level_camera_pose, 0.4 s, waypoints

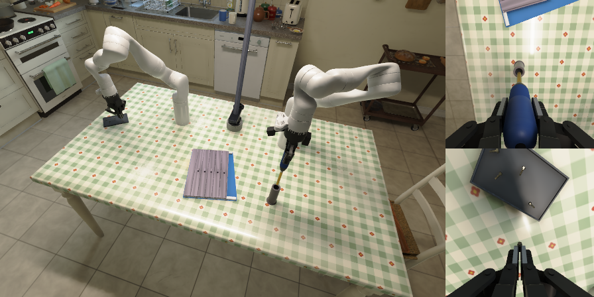R -573 847 1096, 9 100 0, 60 -6 80, 2. L 270 631 596, 0 100 0, 29 0 96, 33. Camera 1705, 3 71 70, 100 -4 0
R357712524509600500560494580002 L568658399500600500529500596033

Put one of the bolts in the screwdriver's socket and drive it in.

R374712509523597501506498600000 L562651401488599503529500596000
